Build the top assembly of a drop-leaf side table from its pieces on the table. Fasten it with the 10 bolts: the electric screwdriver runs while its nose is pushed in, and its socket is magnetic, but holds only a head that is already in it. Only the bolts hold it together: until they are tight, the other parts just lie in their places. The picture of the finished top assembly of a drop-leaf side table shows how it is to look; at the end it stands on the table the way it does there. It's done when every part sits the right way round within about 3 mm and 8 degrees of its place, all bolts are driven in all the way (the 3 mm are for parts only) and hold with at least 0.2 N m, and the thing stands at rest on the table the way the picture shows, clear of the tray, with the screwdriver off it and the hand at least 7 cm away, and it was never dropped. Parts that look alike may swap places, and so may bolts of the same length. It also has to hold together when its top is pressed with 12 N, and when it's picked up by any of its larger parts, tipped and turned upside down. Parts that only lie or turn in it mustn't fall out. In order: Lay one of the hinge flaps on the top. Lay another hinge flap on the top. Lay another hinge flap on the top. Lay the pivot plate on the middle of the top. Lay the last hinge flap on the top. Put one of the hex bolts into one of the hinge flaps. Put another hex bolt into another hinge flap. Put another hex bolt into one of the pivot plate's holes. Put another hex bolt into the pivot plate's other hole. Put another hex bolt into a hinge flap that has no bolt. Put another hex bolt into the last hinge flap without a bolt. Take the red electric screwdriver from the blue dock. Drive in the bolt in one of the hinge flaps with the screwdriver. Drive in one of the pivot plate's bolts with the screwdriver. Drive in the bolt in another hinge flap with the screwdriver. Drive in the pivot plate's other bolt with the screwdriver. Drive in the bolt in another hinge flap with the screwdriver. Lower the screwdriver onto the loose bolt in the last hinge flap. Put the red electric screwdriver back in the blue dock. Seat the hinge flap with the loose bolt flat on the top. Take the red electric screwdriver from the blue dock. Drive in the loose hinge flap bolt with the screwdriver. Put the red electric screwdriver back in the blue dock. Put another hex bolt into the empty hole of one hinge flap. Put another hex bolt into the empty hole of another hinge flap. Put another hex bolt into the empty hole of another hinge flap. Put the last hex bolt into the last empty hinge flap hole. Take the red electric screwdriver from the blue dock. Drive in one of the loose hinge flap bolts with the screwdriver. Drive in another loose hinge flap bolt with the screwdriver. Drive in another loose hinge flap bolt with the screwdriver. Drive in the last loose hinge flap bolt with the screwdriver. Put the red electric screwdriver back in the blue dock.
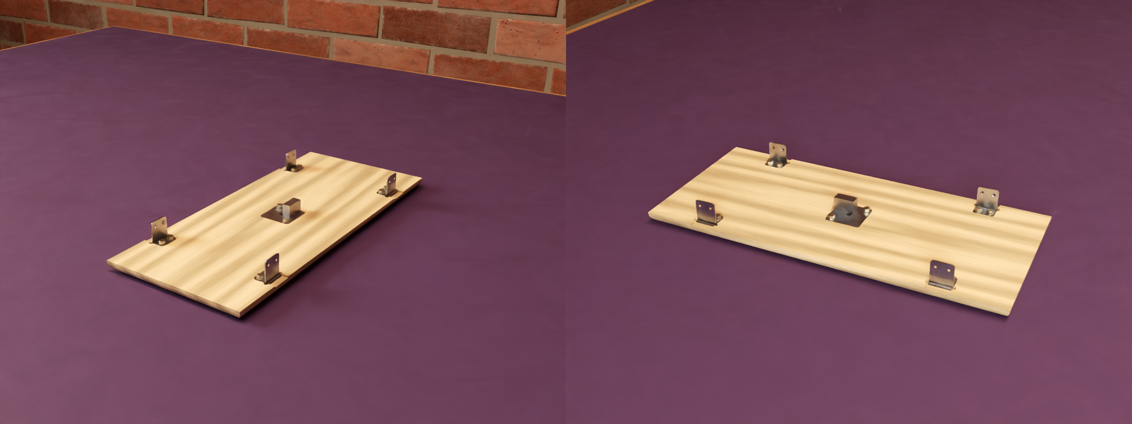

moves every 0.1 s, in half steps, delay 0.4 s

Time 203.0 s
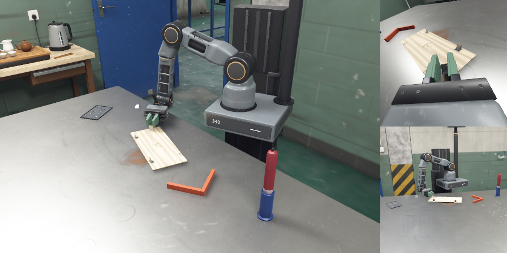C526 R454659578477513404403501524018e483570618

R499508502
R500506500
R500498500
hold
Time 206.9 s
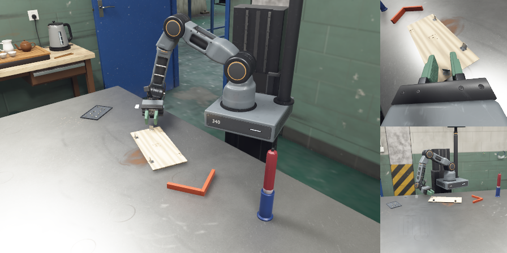C526 R455657578505540408400497494029e486559611

R498502506536456525500
R496502505534456528500
R494500508533458530497
R492500506530458533500
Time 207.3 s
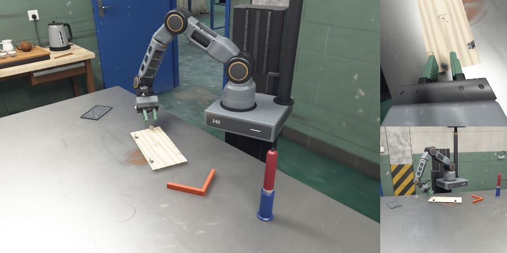C526 R455657580524564427407493463029e487555604

R492500506525458536497
R491500505521458538500
R491498505518458538497
R490498502515462536500
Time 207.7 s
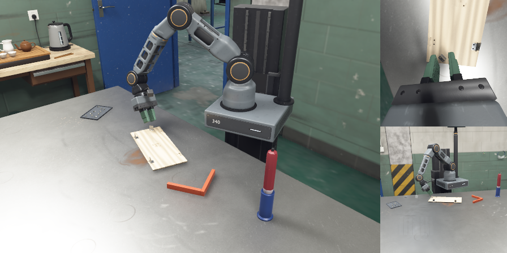C526 R454658582527587460429489430023e492547594

R490498502512468533500
R493498502507476526500
R497498500503486515500
R498500499502494507500
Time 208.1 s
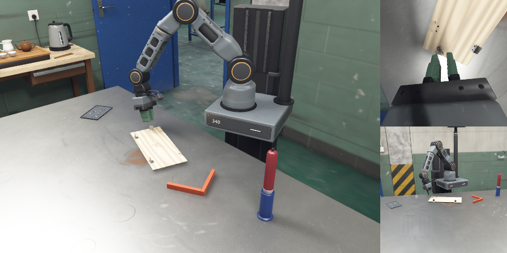C526 R451658583510597479459485410017e497541590

R498500499500498503503
R500500500
hold
hold
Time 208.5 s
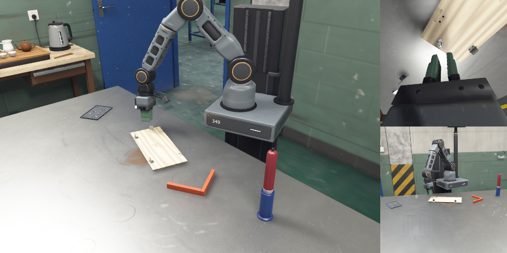C526 R450658583497599484476484404017e500539589

R500500500500500500497
hold
hold
hold
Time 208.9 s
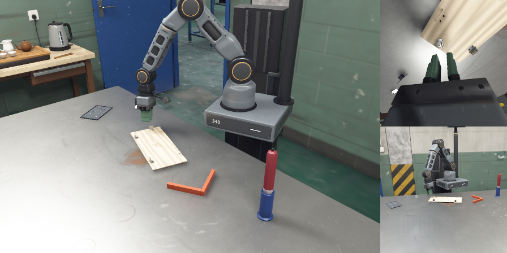C526 R450658583496599484477484404018e500539589

R500500500500500500497
hold
hold
hold
hold
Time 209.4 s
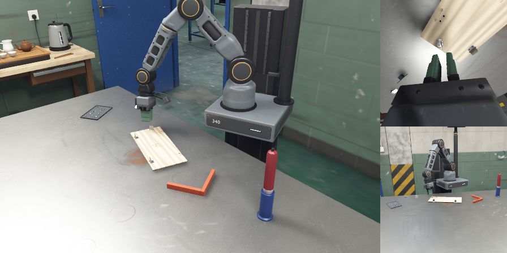C526 R450658583496599484477484404015e500539589

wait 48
R505510497
R512522492
R510530490
R506532492497500500500
R501524496
R500514500500500500500
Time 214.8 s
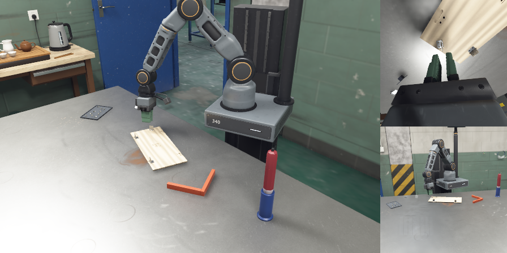C526 R451660582496599484477484404014e499539589

R500504500
hold
R500500500500500500486
hold
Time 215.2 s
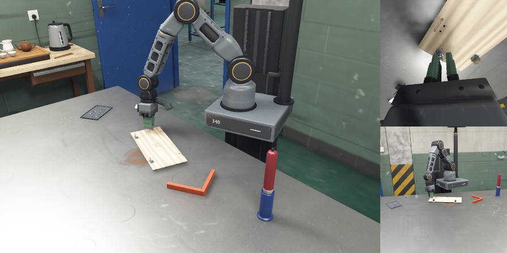C526 R452665581496598483477483404014e496542589

hold
hold
hold
hold
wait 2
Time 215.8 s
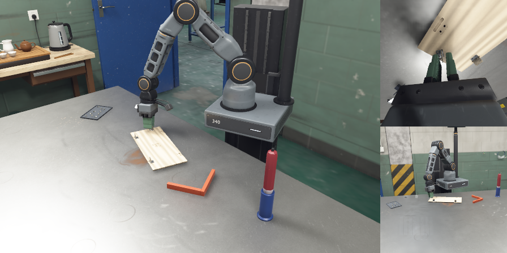C526 R452665581496599483477483404005e496542589

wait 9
R501496498
R501488498500498500500
R503482497500486500500
R506482492499464502500
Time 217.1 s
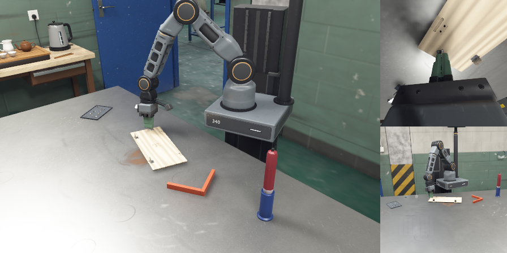C526 R452665581496599483477483404000e496542588

R512486489500448503500
R514494486500438503500
R516496484497434503500
R514496486497434503500
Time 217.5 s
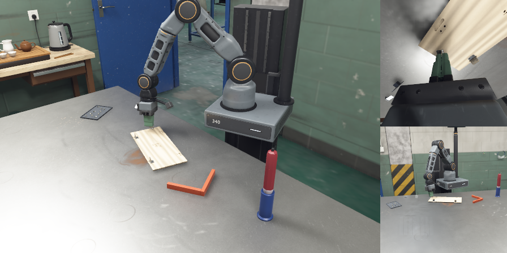C526 R452662581498598483489483402000e498540588

R516494487497434503500
R516494487497434503500
R516494487499436502500
R517494486499434502500
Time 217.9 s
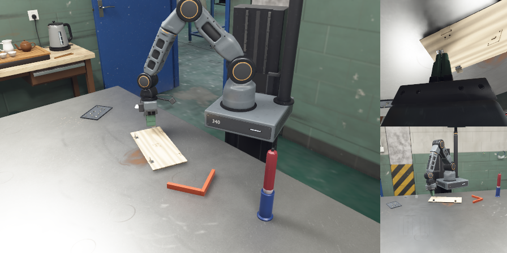C526 R455661578503598482530482406000e498540587

R516496484497434500500
R515496489496434502500
R513496490496434502500
R515496489497434500500
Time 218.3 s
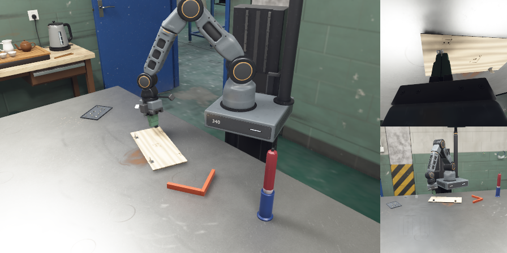C526 R459659575511598484576482437000e499539585

R514496486497434500500
R514496486497434500500
R515496489497438497500
R513496490497442497500
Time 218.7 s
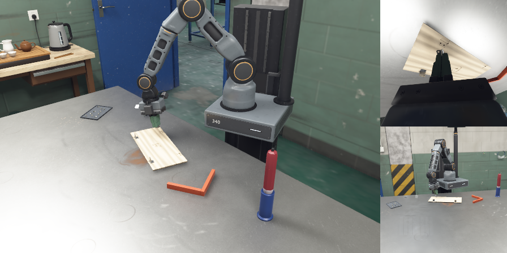C526 R461659572516598487595481475000e500539583

R511498493497454500500
R508498494497470500500
R504498495500484500500
hold
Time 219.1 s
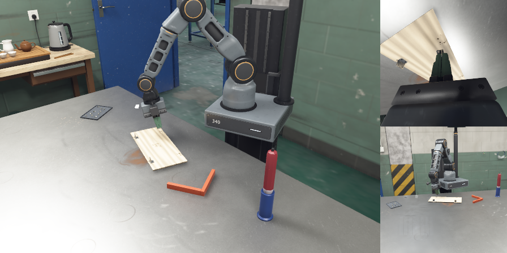C526 R465658569522597495594480528000e501538579

hold
hold
hold
hold
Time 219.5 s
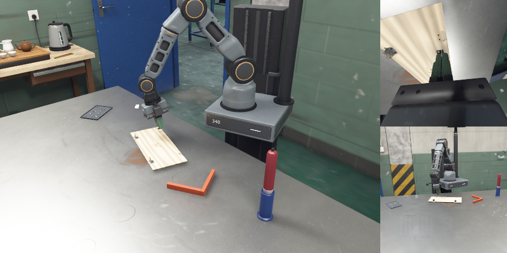C526 R466658568522597498589481542000e501538578

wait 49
R500502503
R501504506
R502508510
R504514517500498500500
R506520521
R504524517
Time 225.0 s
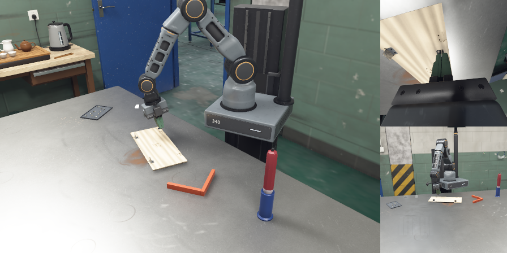C526 R466658569522597498589481542000e501538578

R502526510
R500518503
R500510500
R501504498502500501500
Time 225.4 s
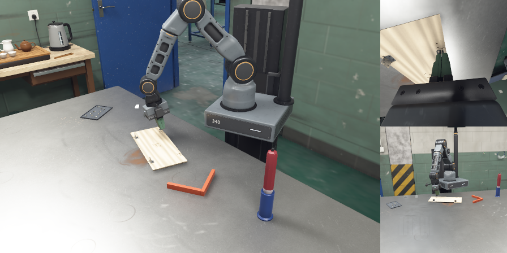C526 R467661572522597498588481542000e500539580

R501502498
hold
hold
hold
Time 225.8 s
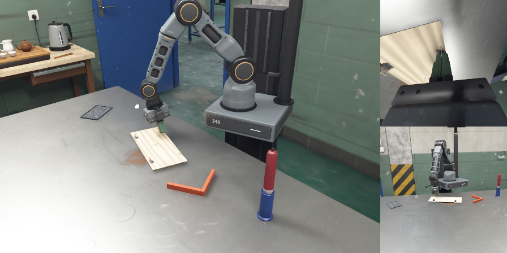C526 R467665573522597498589481542000e497542580

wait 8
R501502498
R500502500
R499504502
R497504500
R496504502
R495504503
R493504505
R495504506
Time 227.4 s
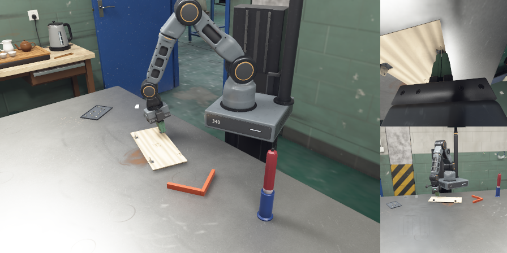C526 R467665573522598499589481542000e497542579

R495504506
R496506505501500506500
R497506503503500513500
R497508503504500517500
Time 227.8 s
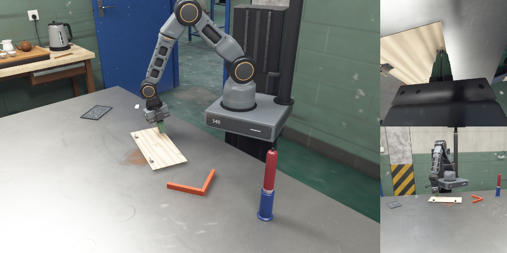C526 R466665573522598499589481542000e497542580

R497510503504500517500
R497508503503500515500
R497508503501500514500
R496508502501500511500
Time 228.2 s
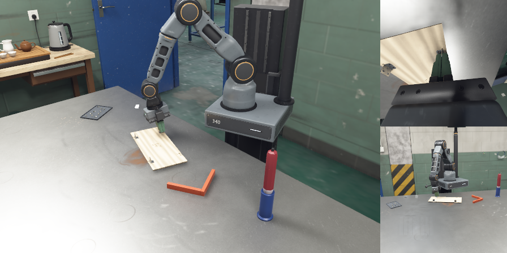C526 R466665573516599500590485542000e498541580

R495508503501500506514
R495506503500500503511
hold
hold
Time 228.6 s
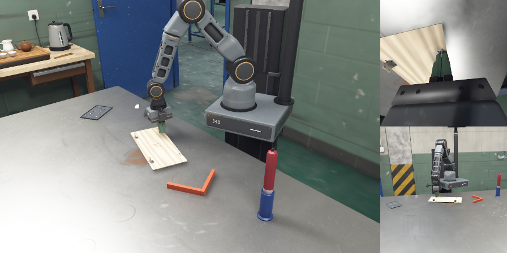C526 R466666573506600501591494542000e500539579

hold
hold
hold
hold
